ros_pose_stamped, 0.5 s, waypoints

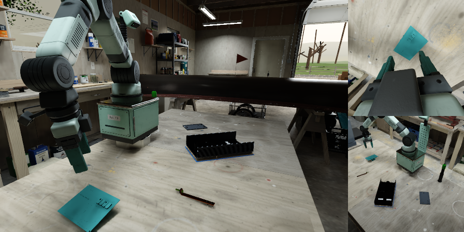R 206 -486 179, 3 22 -97, 66 -74 -15, 69. Camera 613 -800 418, -40 88 -26, 91 42 1
pose: {position: {x: 0.2060, y: -0.4856, z: 0.1786}, orientation: {x: -0.930, y: -0.349, z: -0.051, w: 0.100}}
gripper: {position: 0.0688}

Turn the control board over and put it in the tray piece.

pose: {position: {x: 0.2273, y: -0.4972, z: 0.1186}, orientation: {x: -0.793, y: -0.540, z: -0.183, w: 0.214}}
gripper: {position: 0.0598}
